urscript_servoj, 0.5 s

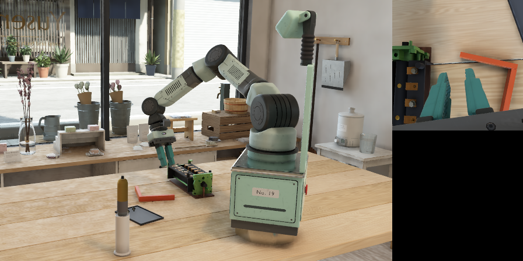R joints 53 65 40 83 -29 74 31, 408 -243 128, -37 30 -88, 62 78 0, 24. Camera -154 1513 623, 25 -95 -20, -97 -26 3
servoj([0.9288, 1.1281, 0.6923, 1.4427, -0.5117, 1.2896, 0.5448])
rq_move(190)

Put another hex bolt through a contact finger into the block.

servoj([0.8710, 1.0262, 0.7508, 1.6935, -0.8039, 1.0616, 0.3458])
